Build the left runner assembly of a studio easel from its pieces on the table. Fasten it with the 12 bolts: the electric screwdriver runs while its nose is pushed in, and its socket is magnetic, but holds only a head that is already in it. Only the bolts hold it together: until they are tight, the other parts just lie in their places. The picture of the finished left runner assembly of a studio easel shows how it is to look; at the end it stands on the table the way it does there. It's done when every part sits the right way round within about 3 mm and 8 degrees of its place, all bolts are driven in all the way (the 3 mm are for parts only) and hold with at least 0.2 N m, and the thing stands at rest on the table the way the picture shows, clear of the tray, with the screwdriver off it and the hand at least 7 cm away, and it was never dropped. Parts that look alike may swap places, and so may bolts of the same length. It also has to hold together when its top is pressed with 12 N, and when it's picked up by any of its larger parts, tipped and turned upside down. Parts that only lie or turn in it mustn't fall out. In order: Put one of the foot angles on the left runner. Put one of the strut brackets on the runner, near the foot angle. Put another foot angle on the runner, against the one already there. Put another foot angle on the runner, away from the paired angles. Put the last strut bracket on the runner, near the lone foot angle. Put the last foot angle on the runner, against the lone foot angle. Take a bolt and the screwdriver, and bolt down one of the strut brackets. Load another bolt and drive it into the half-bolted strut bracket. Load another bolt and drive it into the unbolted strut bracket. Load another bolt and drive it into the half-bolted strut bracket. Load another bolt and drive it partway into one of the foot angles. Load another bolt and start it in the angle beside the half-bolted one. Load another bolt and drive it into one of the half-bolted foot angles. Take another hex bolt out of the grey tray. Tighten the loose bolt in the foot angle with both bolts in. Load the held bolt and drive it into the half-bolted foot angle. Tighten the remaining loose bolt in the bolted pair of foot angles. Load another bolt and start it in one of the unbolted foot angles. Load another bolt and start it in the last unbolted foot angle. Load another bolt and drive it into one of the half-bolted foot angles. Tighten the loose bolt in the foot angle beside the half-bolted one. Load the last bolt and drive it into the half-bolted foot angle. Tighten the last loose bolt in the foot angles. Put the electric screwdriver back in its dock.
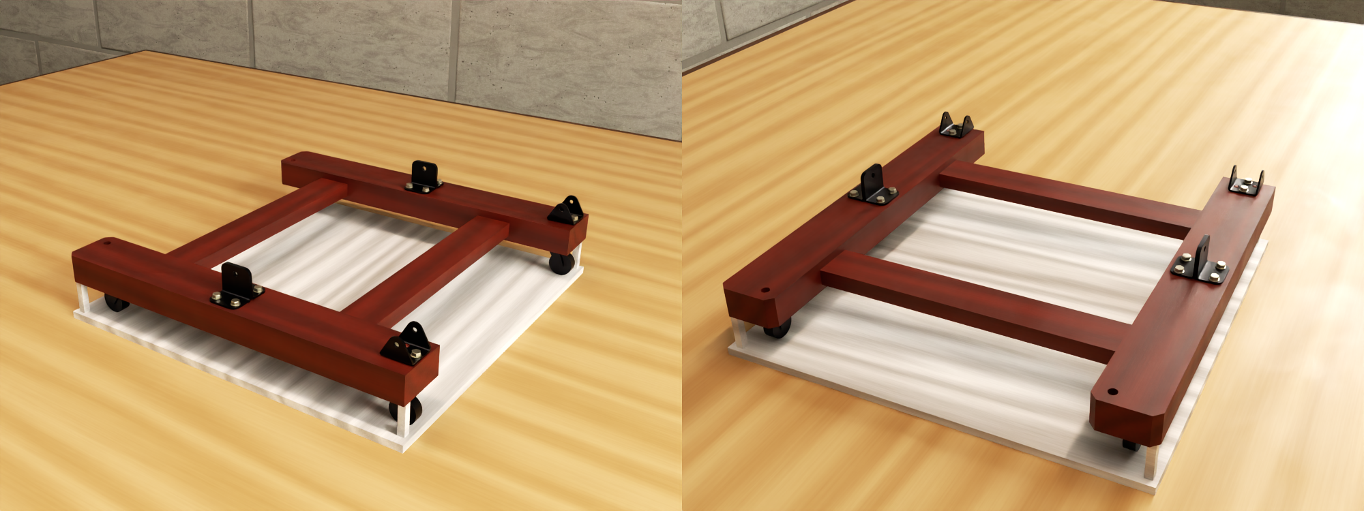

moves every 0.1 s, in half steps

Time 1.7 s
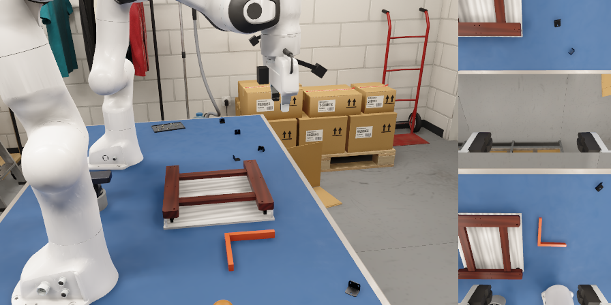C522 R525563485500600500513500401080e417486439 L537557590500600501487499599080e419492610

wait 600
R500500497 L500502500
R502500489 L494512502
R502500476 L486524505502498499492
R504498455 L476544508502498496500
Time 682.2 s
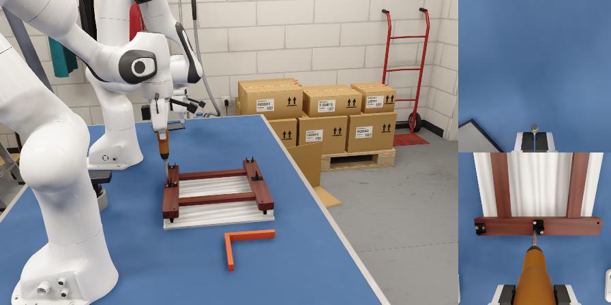C522 R445597531503600498513498401035e380493446 L437638688503596474492474404002e407493641

L567486453482524489500
L568486454482524489500
L570488456480522487500
L568488454482522486500
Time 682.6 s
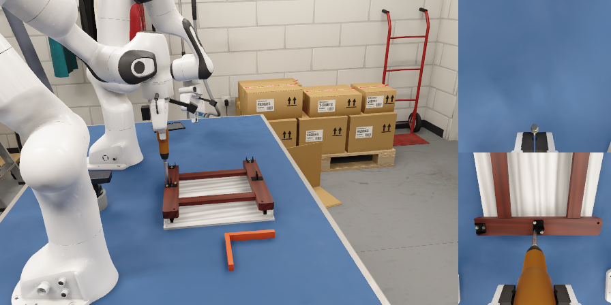C522 R445597531503600498513498401035e380493445 L451635678504592461474463411002e410493639

L566490454481522484500
L566488451481522484500
L564488448481520484500
L557486443483520483500
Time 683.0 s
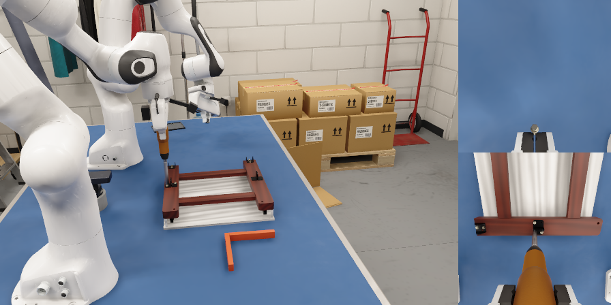C522 R445597531503600498514498401035e380493445 L467632666506584447453455424002e414495639

L548486437481518481500
L539486431481518481500
L531486427483518480500
L521486425482518479500
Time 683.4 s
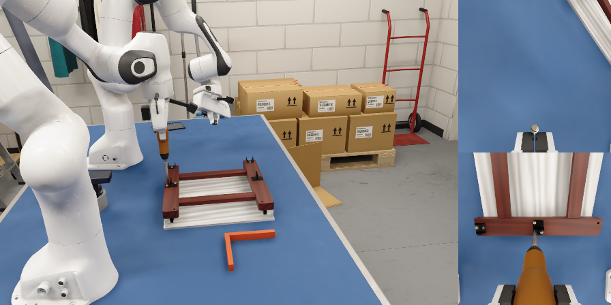C522 R445597531503600498513498401035e380493445 L475629652508576435437453438002e416495638

L515486422482518479500
L508486420482516479500
L505486419482516479500
L504488418482516479500
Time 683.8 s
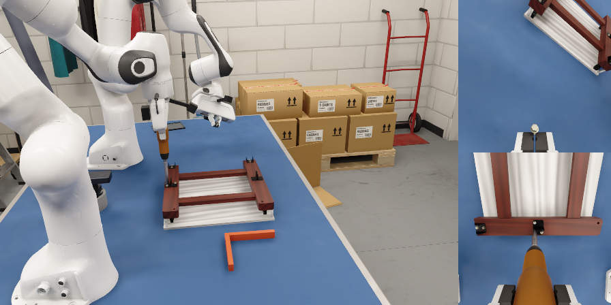C522 R445597531503600498513498401035e380493446 L477626635509566425423457453002e416494635

L501488417483514477500
L499486418483514477500
L501484420483514477500
L501484420483512477500
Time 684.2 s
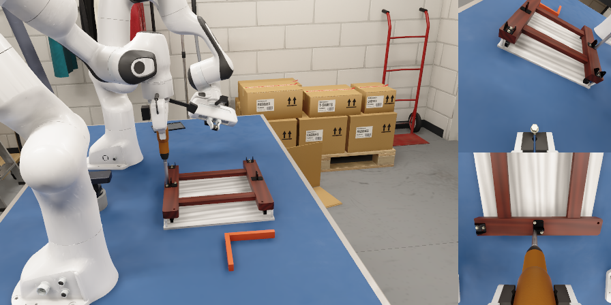C522 R445597531503600498513498401035e380493446 L477623617510555417412466467002e416493631

L499484418482512476500
L501484420482512476500
L502484422482510476500
L502484422484510475500
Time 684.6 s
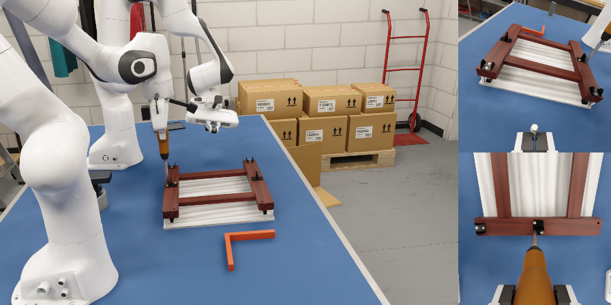C522 R445597531503600498513498401035e380493445 L478620602511543411405477477002e417493628

L499488421484508475500
L500490423485508476500e514506502
L499490428485506479500
L501490444487504482500
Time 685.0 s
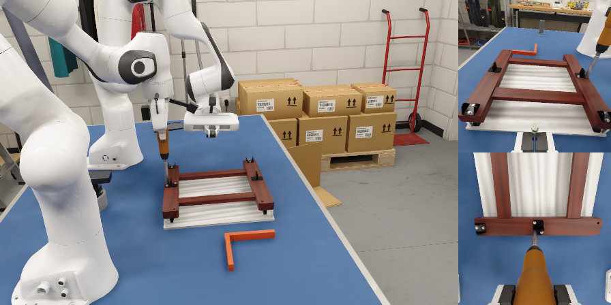C522 R445597531503600498513498401035e380493445 L478617583512529405401495486002e420494628

L500494463490502487500
L501498482
L500500493499500498500
hold
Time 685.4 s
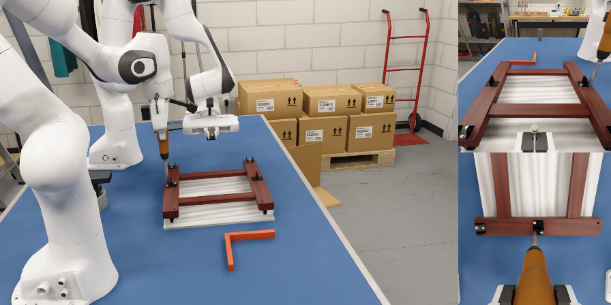C522 R445597531503600498513498401035e380493445 L477616578512524404401500487002e422494628

L500500500
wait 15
R497502500
R496496498502500499500
R496490498
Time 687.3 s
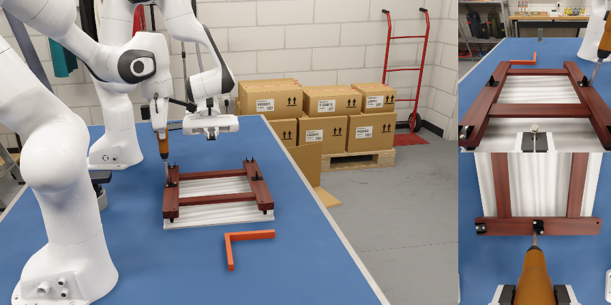C522 R444596531504600499513498401035e379493445 L478616578512524404401500487002e422494628

R499484498
R500480500
R500486500
R501492494
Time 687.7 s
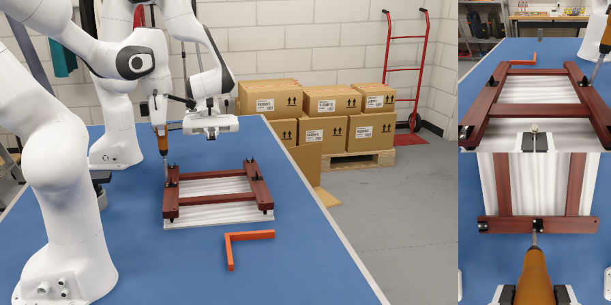C522 R444594530503600499513499401035e378493443 L478616578512524404401500487002e422494628

R503494488
R506498481501500502500
R505502479
R502508486
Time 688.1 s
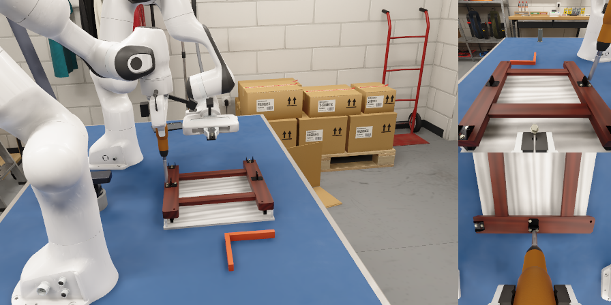C522 R445593527503600500513499401035e376494441 L478616578512524404401500487002e422494628

R501510494
R502512499498500501500
R502510499
R500508497
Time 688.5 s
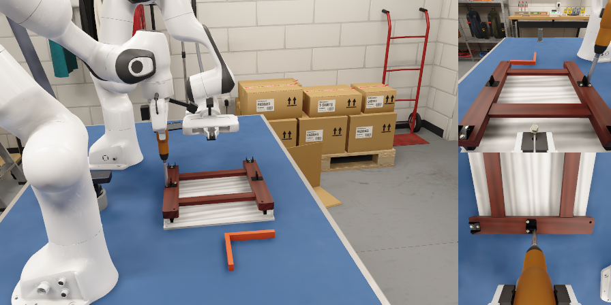C522 R445595526502600499513499401035e377493442 L478616578512524404401500487002e422494628

R499510498
Re498502507
R499508498
hold
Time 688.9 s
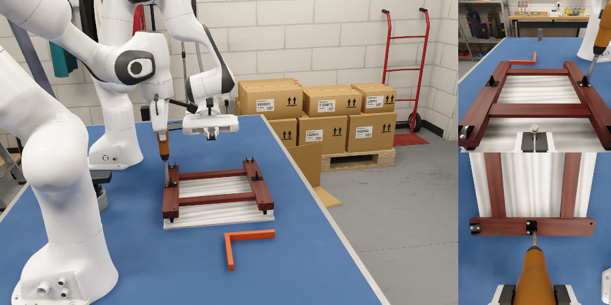C522 R445596526503600500513499401035e376494442 L478616578512524404401500487002e422494628

R498508497
R499508498
hold
hold
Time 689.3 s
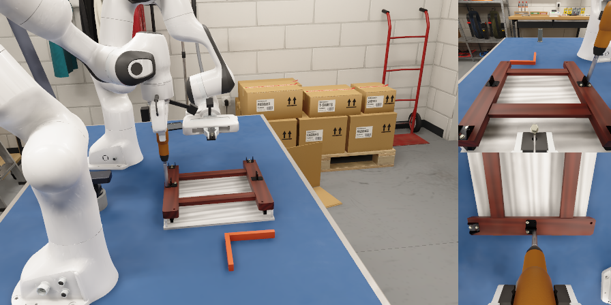C522 R445596526502600499513499401035e377494443 L478616578512524404401500487002e422494628

hold
hold
R499508498
hold
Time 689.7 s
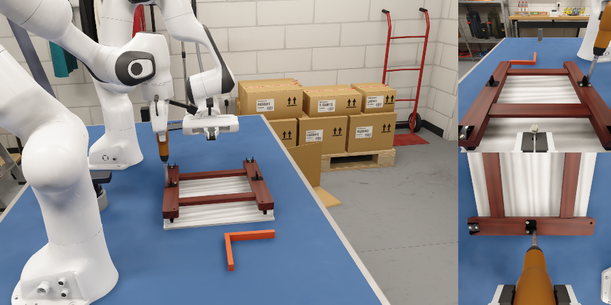C522 R445597526503600499513499401035e377494443 L478616578512524404401500487002e422494628

hold
hold
hold
hold
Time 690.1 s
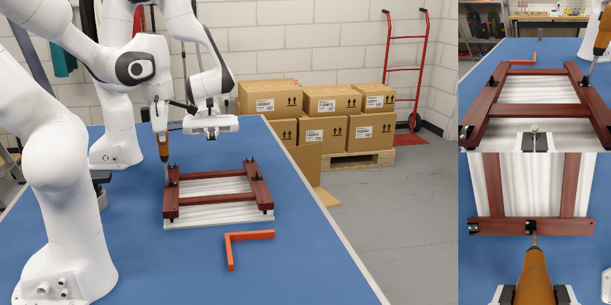C522 R445597526503600499513499401035e377494443 L478616578512524404401500487002e422494628

hold
hold
hold
hold
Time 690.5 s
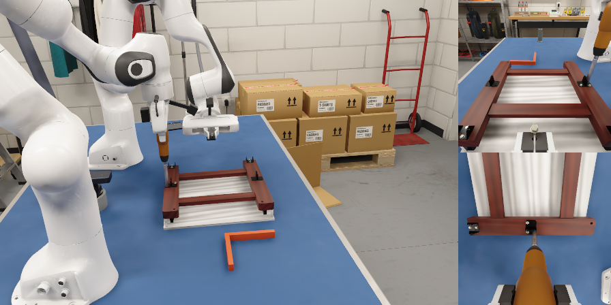C522 R445597526502600499513499401035e377494443 L478616578512524404401500487002e422494628

hold
hold
hold
hold
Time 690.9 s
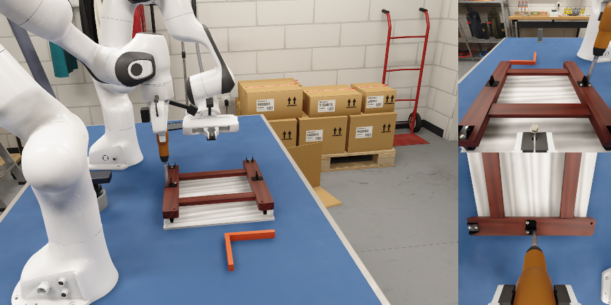C522 R445597526503600499514499401035e377494443 L478616578512524404401500487002e422494628

hold
hold
hold
hold
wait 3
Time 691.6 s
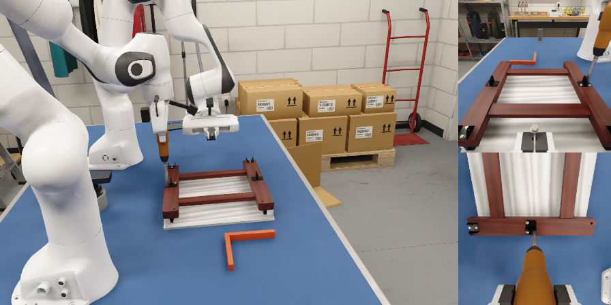C522 R445597526502600499513499401035e377494443 L478616578512524404401500487002e422494628

hold
hold
hold
hold
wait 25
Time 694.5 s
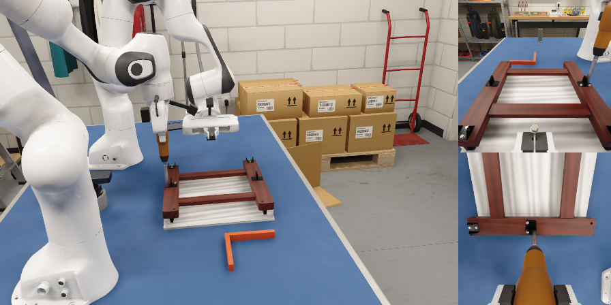C522 R445597526502600499513499401035e377494443 L478616578512524404401500487002e422494628

hold
hold
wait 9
R500502500
R500496500
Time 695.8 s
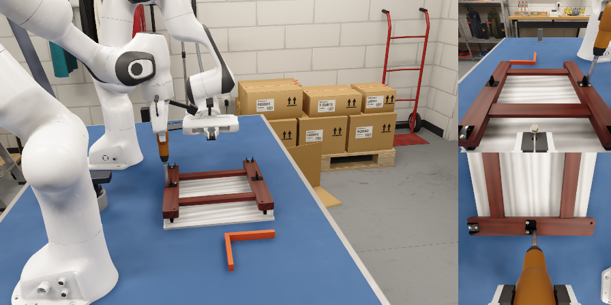C522 R445596526502600499513499401035e377494443 L478616578512524404401500487002e422494628

R500490500
R499486498
R500474500
R500464500
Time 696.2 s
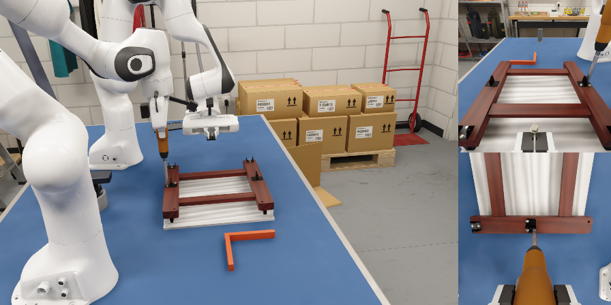C522 R445594526502600499513499401035e376494441 L478616578512524404401500487002e422494628

R501464502
R502472503
R508472511
R516464525
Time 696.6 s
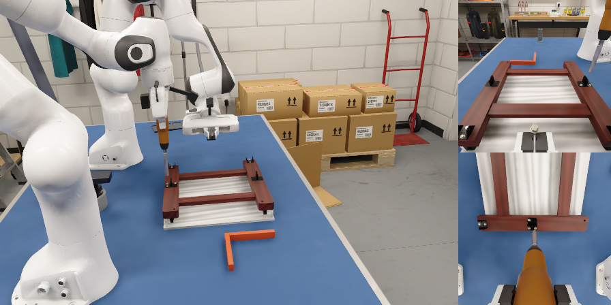C522 R446586528502600499513499401035e374495440 L478616578513524404401500487002e422494628

R525456544
R534454559
R542456571
R549460576
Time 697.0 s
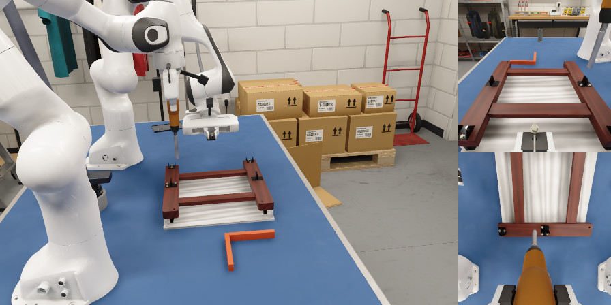C522 R454577541502600498513498401035e384492447 L478616578513525404401500487002e421494627

R550464578
R550466578
R548468579
R550468578
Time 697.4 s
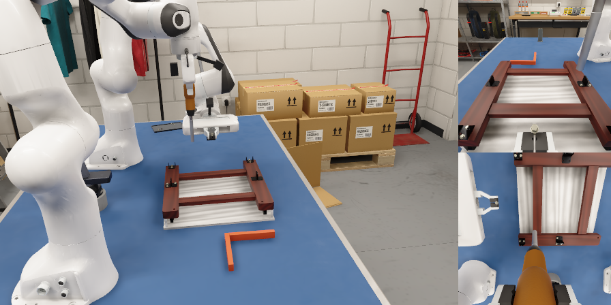C522 R464571555502600498513498401035e406488454 L478616578513525404401500487002e421494627

R550466578504500499500
R550466578
R546478576
R539498563
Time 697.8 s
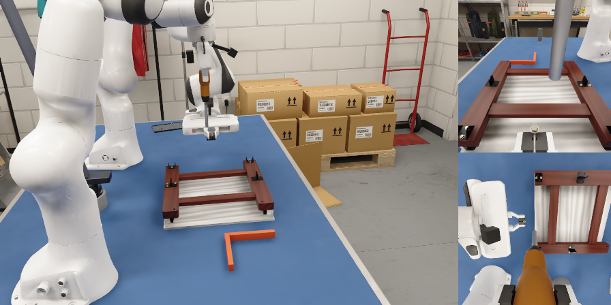C522 R476564573502600499512499401035e441494457 L478616578512525404401500487002e421494627

R528510549
R515514531
R503510515
R499504506
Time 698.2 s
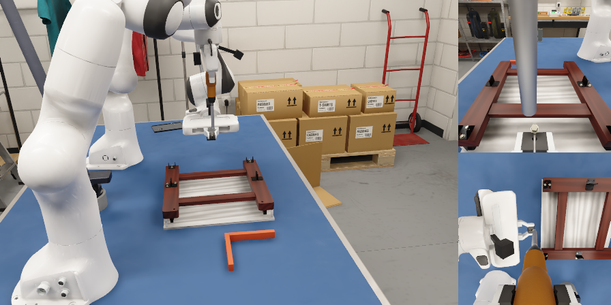C522 R479567578502600500513499401035e449500462 L478616578513524404401500487002e422494628

hold
hold
hold
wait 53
R500502500
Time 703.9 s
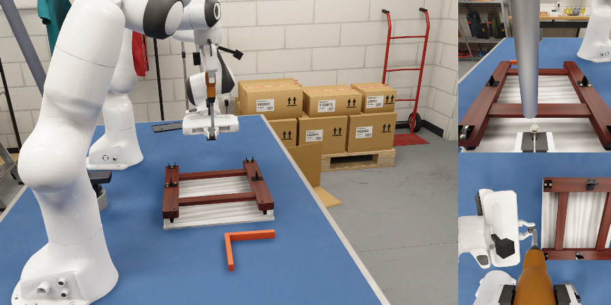C522 R479567578502600500513499401035e449500462 L478616578513524404401500487002e422494628

R500508500
R498514501
R498516501498500501500
R498514501
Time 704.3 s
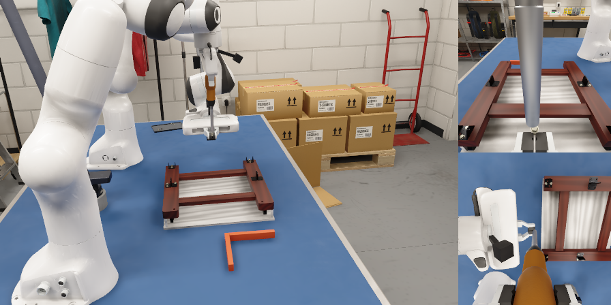C522 R478570578502600499513499401035e449501463 L478616578512524404401500487002e422494628

R500510500
R500506500
hold
R499502498
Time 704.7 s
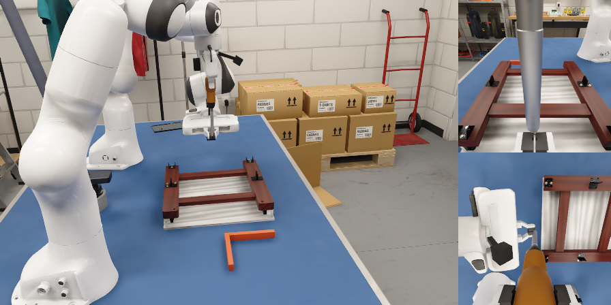C522 R478572578502600499513499401035e450501463 L478616578512524404401500487002e422494628

R499502498
R500504497
R502506499
R500508500
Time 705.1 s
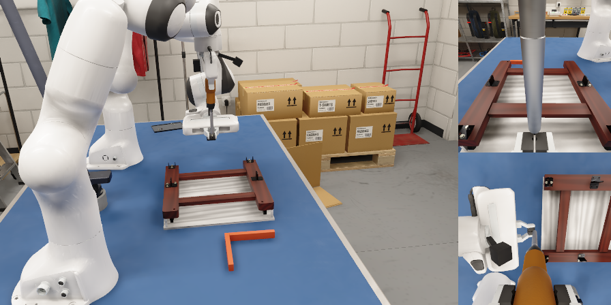C522 R478573578502600499513499401035e450501463 L478616578513525404401500487002e422494628

R500510500 L502498499
R500512500
R499512498 L502498499
R497510500 L502496499493500498500
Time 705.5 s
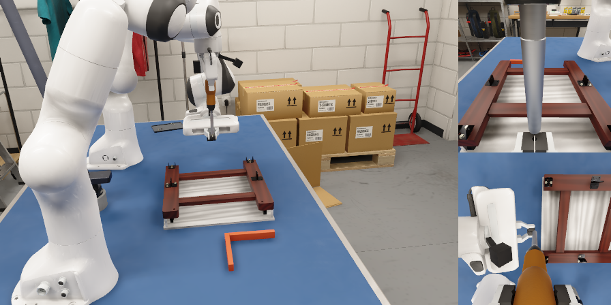C522 R478574578502600499513499401035e450501463 L478617578512525404401500487001e422495628

R498510501 L503496498480500497500
L503496498470500497500
R498508501 L500496497465500496500
R497508500 L500496497472500496500
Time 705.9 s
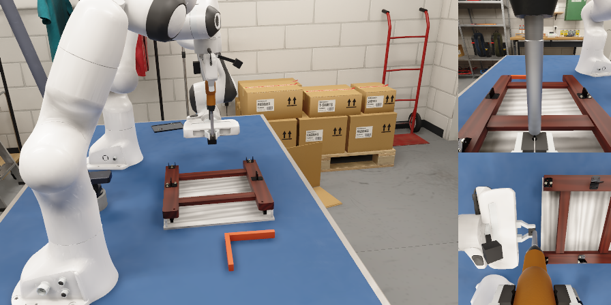C522 R478574578503600499513498401035e450501463 L478616577512504401401500488002e429501636

L502498499483498497500
R499506498 L502496499
R498502501
hold
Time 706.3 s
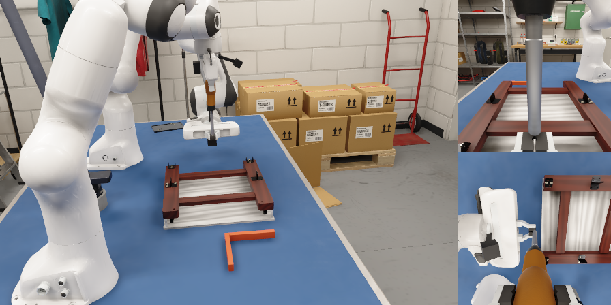C522 R478574578503600499513499401035e450501463 L478616577513500401401500487002e432504640

hold
hold
hold
hold
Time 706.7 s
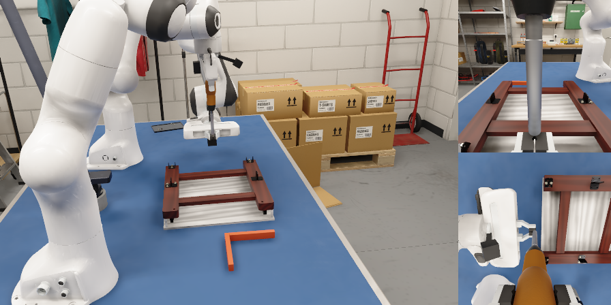C522 R478574578503600499513499401035e450501463 L478616577513500401401500487002e432504639

hold
hold
hold
hold
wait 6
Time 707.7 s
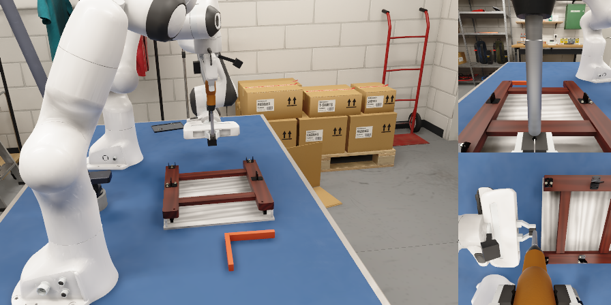C522 R478574578502600499513499401035e450501463 L478616577513500401401500487001e432504639

hold
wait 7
L500498500500500500514
L500498500500500500511
hold
